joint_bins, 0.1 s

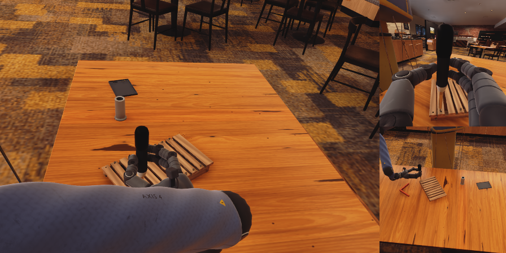R joints 19 70 -50 83 -67 73 82, 503 -438 189, -6 100 -1, 100 6 0, 23, tips 0 -23 176, 15 22 178, -15 23 178. Torso joints 865. Base. Camera 274 -962 708, 46 67 -58, 86 -50 10

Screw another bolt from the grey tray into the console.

129 128 127 127 127 128 128 14 128 128 128 128 128 128 128 128 128 128 128 128 128
